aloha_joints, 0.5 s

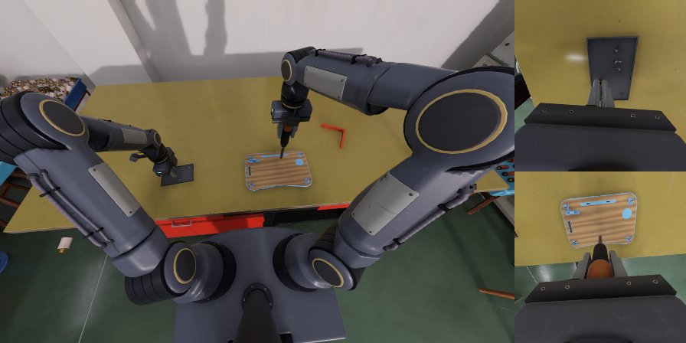R joints -35 21 -19 93 -13 73 21, 440 -140 278, 1 0 -100, 0 -100 0, 34. L joints 7 36 -14 101 -18 39 -94, 454 329 54, 0 0 -100, 100 -1 0, 3. Torso joints 479. Base. Camera 40 -6 717, 51 -5 -86, -9 -100 0
[0.116, 0.623, -0.237, 1.769, -0.313, 0.679, -1.647, 0.02, -0.607, 0.359, -0.337, 1.627, -0.231, 1.277, 0.363, 0.31, 0.479, 0.000, 0.000, 0.000]

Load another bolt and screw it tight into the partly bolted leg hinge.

[-0.185, 0.661, -0.413, 1.841, -0.162, 0.634, -0.911, 0.05, -0.607, 0.359, -0.337, 1.626, -0.230, 1.279, 0.363, 0.22, 0.479, 0.000, 0.000, 0.000]
